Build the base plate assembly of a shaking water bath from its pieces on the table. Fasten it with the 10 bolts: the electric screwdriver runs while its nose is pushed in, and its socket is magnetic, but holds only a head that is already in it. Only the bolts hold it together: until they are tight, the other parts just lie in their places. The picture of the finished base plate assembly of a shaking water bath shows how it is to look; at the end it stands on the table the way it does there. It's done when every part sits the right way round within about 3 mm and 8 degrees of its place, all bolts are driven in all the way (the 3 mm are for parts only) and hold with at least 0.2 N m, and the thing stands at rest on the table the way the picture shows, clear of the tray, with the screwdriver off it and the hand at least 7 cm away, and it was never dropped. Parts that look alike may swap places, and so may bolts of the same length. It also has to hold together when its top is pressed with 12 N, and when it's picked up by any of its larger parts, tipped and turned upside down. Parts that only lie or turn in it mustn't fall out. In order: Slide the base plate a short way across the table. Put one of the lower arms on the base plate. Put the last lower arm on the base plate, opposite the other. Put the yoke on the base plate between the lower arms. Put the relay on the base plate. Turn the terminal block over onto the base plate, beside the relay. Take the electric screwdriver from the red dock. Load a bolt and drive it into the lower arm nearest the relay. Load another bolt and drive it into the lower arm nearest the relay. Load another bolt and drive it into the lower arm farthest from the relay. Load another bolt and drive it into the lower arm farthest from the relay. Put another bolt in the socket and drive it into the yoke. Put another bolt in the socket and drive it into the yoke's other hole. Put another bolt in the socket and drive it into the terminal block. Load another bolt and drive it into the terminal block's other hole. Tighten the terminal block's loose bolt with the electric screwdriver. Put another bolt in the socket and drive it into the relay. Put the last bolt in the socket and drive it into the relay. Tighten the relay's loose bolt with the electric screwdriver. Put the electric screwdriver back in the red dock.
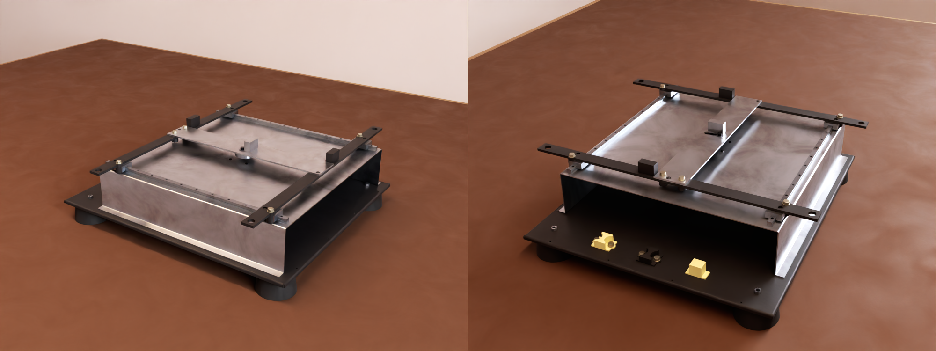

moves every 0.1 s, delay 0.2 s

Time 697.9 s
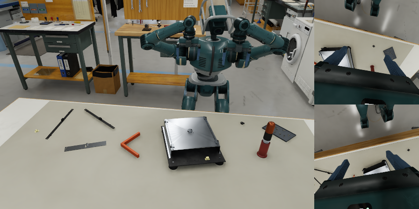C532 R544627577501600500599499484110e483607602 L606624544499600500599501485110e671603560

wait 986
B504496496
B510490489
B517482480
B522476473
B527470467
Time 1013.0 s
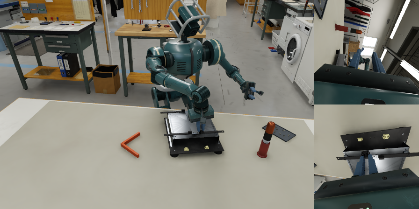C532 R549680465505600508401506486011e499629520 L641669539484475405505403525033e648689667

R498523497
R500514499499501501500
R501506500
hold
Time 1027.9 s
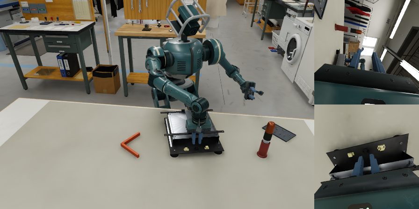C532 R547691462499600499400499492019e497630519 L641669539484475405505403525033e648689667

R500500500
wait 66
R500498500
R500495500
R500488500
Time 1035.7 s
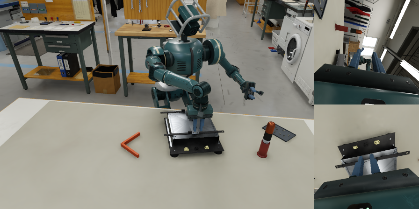C532 R547671462499600499400499492019e499622521 L641669539484475405505403525033e648689667

hold
hold
R500500500
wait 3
R500497500 L500497500
R500491500e501490501 L500490500e501492500
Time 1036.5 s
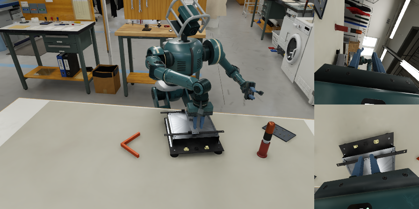C532 R546669462499600499400499493019e499621521 L641669539484475405505403525033e648689667

R500483500e501482501 L500483500e501484500
R500476500e500475500 L500477500e500476500
R500473500e500472500 L499473500e499472500
R500469500e500468500 L500468500e499467500
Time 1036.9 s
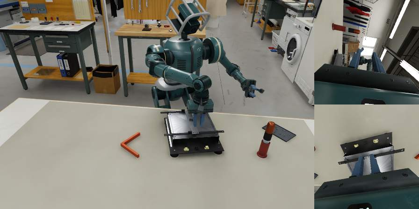C532 R546664462499600499400499493019e499617521 L641664539484475405505403525033e648686667

R500466500e500465499 L500466500e498464500
R500464500e499464498 L500465500e496460500
R501464500e499464497 L500465500e493459500
R501467500e498465496 L500466499e490458500
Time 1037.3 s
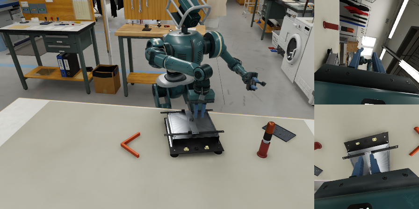C532 R546649462499600499400499492019e500601522 L641649539484475404505403525033e651671667

R500470500e497467495 L500470499e488459500
R500475499e496471494 L500475499e486462500
R500481499e496477493 L500481499e484468501
R501487499e496484493 L500487499e484474501
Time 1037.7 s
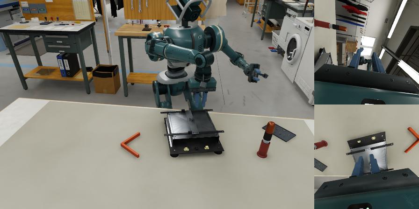C532 R546636462499600498400499493019e500589523 L641636539484475404505403525033e652659666

Re496491494 Le486482501
Le489489501
Re498499497
hold
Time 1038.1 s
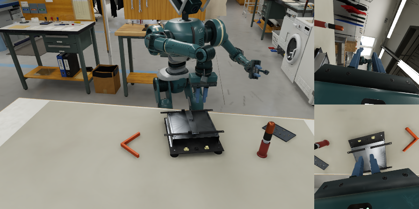C532 R546633462499600499400499493019e500585522 L641633539484475405505403525033e650654667

hold
hold
hold
B503505504
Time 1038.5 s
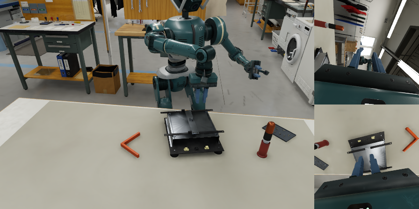C532 R547633462499600499400498493019e499584521 L641633539484475405505403525033e648653667

L500499500 B508512511
B514521519
B518528525
B521532529
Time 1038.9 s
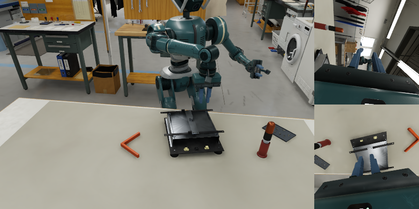C532 R553633461499600499400499491019e503584520 L646633540486475404505403525033e650653667

B521532529
B519529527
R499500500 B515524522
B510516515
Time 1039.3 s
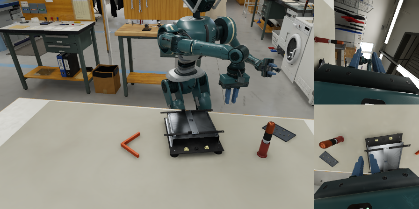C532 R582633460499600499402498483019e526584514 L668633546494475403503403525033e661653673

B505508507
B504505505
B509510510
B517520519
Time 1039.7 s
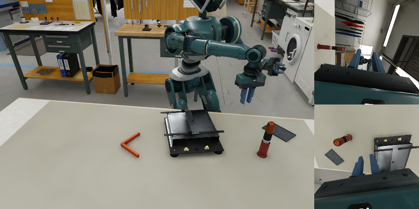C532 R596633460499600499402498479019e541584512 L678633550498475403502403525033e668653677

B523528526
L503501500500500500500 B526532530
B527531529
B524528526
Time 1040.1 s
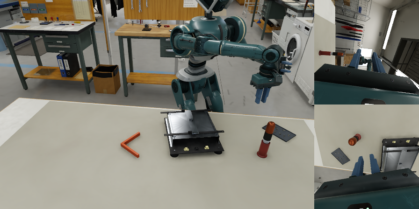C532 R620633460499600499404499472019e561584508 L696633555505475403500403525033e677653681

B519522521
B512514514
hold
hold
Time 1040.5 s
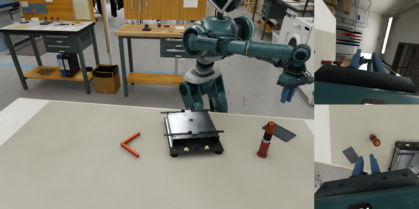C532 R643633461498600499406498466019e581584505 L713633561510475404499403525033e686653685

hold
hold
hold
hold
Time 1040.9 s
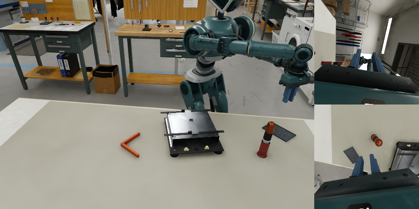C532 R642633461499600499406499466019e581584505 L712633561510475404498403525033e686653685

hold
hold
hold
hold
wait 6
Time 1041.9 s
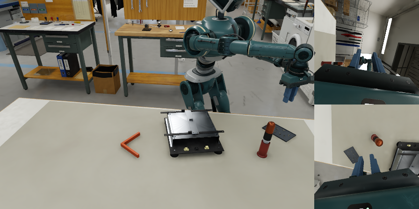C532 R642633461499600499406499466019e581584505 L713633561511475404498403525033e686653685

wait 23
R500500500500500500508
R498497499
R496496498500502500522
R491499496500505500500
R487506494500508500518
R482516491500511500500
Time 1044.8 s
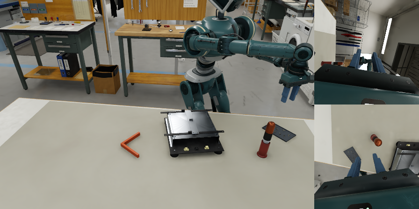C532 R641632460499600499405498469043e579584505 L713633561511475404498403525033e686653685

R480524489501513500500
R480530489501513500500
R483532490500513500500
R487530493500511500500
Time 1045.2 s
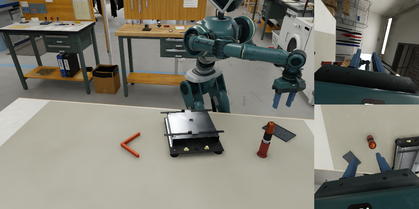C532 R634639457499600500401499483054e574586502 L713633561511475404498403525033e686653685

R491526496500507500500
R495518499500504500500
R497511500
hold
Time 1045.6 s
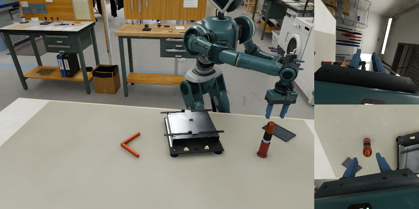C532 R629652454499600500400499497054e569592500 L713633561511475404498403525033e686653685

R500502500
hold
hold
hold
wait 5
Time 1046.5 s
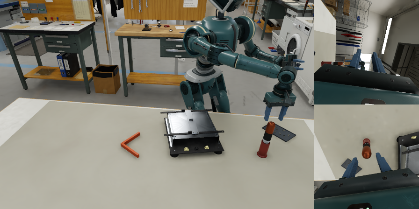C532 R628653454499600500400499498054e569593500 L713633561511475404498403525033e686653685

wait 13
R500504501
R500509501
R499519501500499500500
R499527501
R499534501500499500500
R500536500
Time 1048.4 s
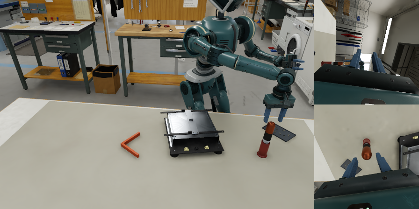C532 R628658455499600500400499497054e568596500 L713633561511475404498403525033e686653685

R501535499
R502530499
R502521500
R501511500
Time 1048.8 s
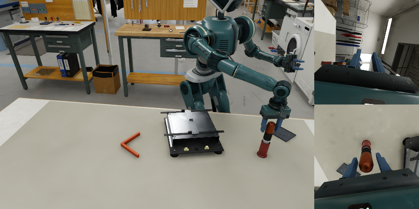C532 R628673455499600500400499496054e571603500 L713633561511475404498403525033e686653685

hold
hold
R500500500500500500460
R500500500500500500460
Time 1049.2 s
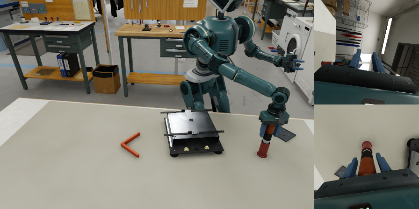C532 R629677455499600500400499496054e571605501 L713633561511475404498403525033e686653685

R500500500500500500460
R500500500500500500460
R500500500500500500464
hold
